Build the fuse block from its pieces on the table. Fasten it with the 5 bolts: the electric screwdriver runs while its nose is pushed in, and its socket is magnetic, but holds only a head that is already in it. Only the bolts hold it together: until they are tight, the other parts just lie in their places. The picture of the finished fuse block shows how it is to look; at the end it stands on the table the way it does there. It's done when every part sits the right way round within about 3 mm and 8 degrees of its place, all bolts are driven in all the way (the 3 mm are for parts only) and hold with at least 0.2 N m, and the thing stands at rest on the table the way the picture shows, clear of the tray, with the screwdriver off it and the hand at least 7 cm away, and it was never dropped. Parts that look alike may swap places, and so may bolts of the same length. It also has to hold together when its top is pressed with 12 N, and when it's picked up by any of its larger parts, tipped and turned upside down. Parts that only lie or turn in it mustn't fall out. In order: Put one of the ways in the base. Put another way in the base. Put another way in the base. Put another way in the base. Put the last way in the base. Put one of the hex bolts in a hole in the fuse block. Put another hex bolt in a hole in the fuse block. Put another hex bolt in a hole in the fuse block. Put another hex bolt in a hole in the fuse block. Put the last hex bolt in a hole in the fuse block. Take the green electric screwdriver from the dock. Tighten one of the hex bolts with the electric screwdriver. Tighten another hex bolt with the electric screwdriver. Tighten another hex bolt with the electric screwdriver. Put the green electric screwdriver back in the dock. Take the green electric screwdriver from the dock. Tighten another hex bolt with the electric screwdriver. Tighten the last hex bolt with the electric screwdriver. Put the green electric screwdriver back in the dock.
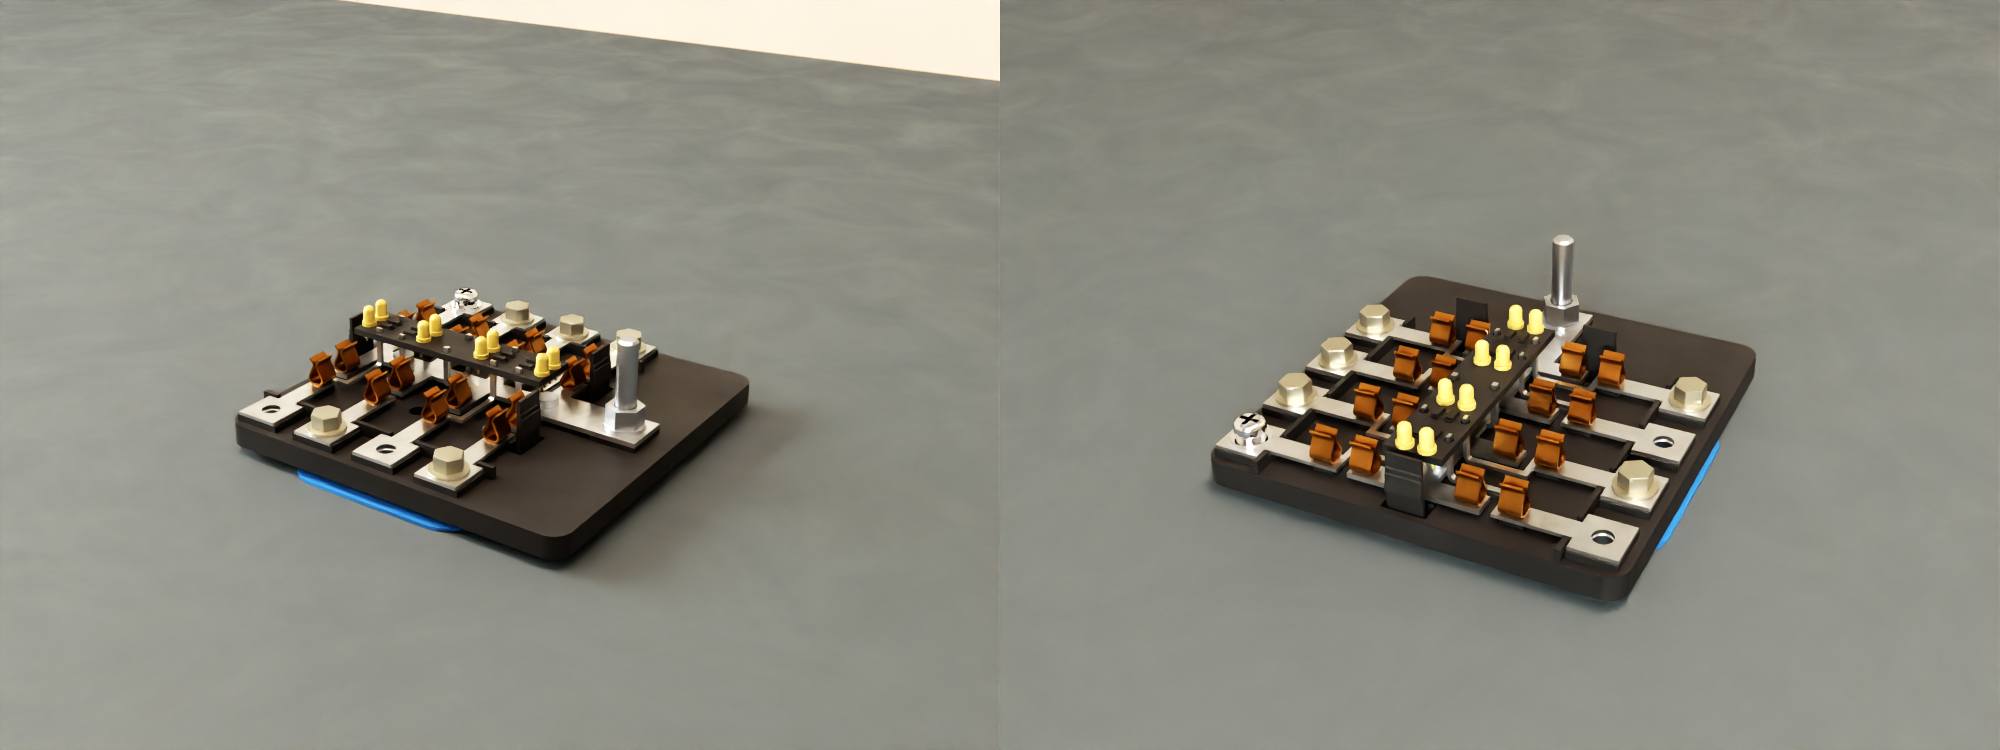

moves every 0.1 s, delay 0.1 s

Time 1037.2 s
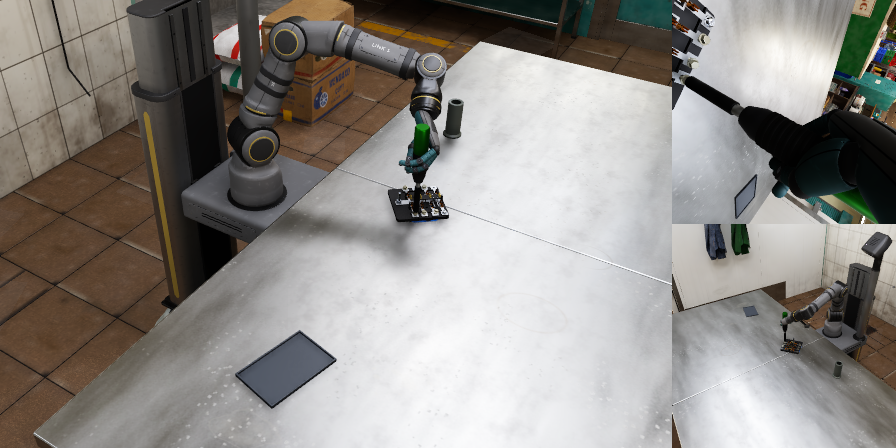C538 R536700556431553451566520428000t512546600i519548601m504532601e475659620

R500505500
R500506500
Rm499497498
R500503499
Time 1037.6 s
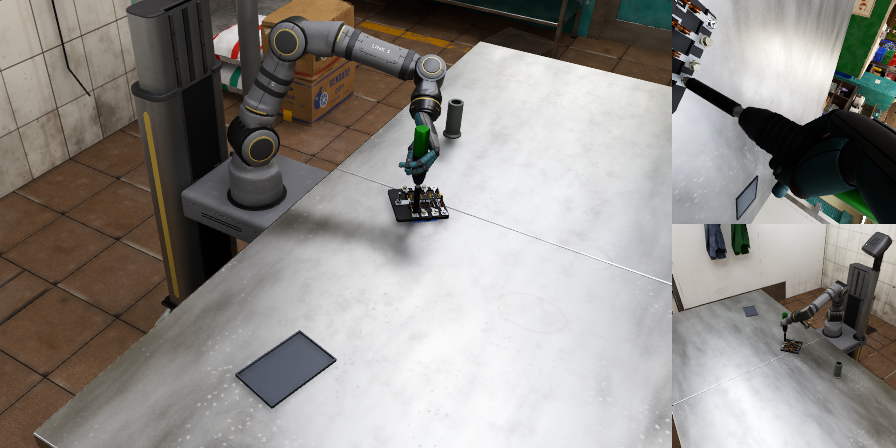C538 R536701556431554451566520428000t512546600i519548601m504532601e475659620

hold
Rm500500501
R500503500t504520488
hold
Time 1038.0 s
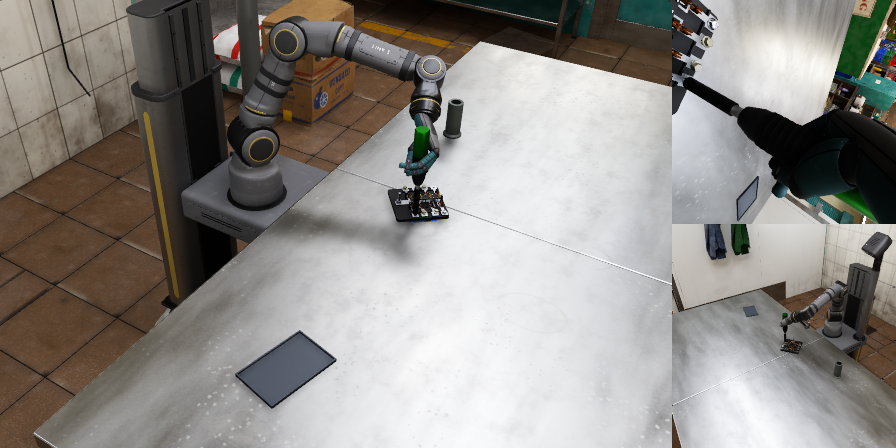C538 R536702556431554451566520428000t513546600i519548601m504532601e475659620

R500503500i498486493
hold
R500503499
hold
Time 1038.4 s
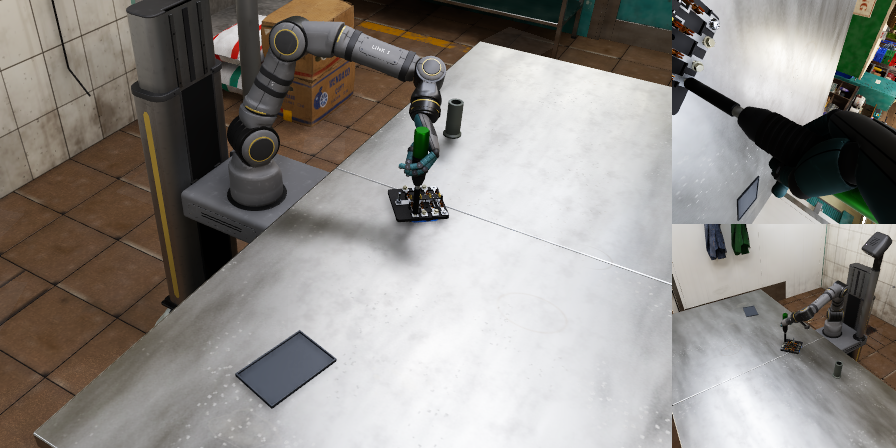C538 R536702556431554451566520428000t513545600i518548601m504532601e475659620

R501503499
R501503499501500501500
hold
hold
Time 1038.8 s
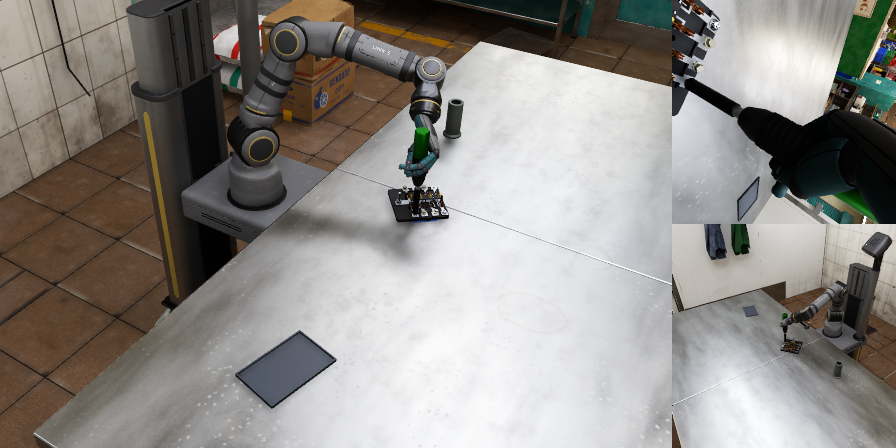C538 R536702556431554452566520428000t513545600i518548601m504532601e475659620

R500503500
hold
R500503500
R501503500
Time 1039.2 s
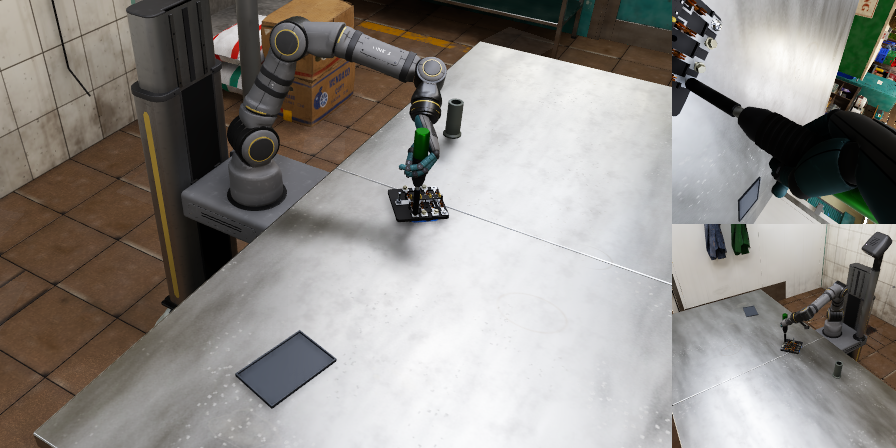C538 R536703556431554452566521428000t513545600i518548601m504532601e476660620

hold
R501503499
R500503499m500500501
hold
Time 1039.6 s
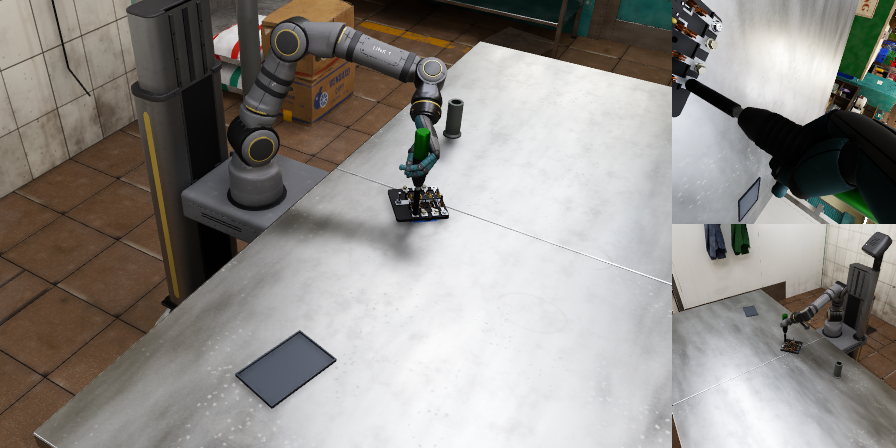C538 R536703556431554452566521428000t513545600i518548601m504532601e476660620

R500504500
Rm500498500
Rm500498499
hold
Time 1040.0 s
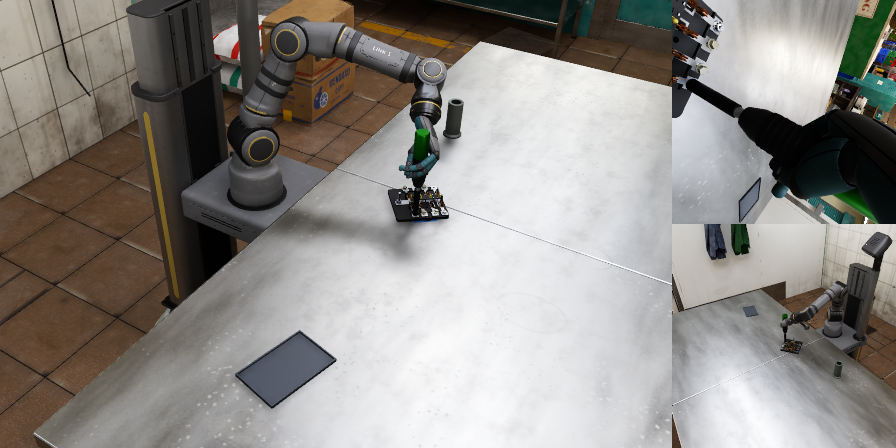C538 R536703556431554452566521428000t512546600i518548601m504531601e476660620

Rm500497499
R500503499
hold
R500503499m499497498
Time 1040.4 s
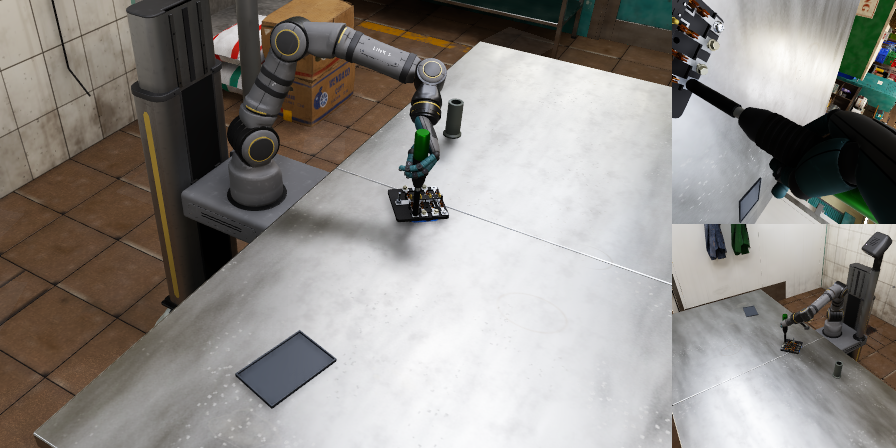C538 R536704556431554452566521428000t512546600i518548601m504531601e476660620

R500503499
R500503500
Rm500500501
R501504500t505521487
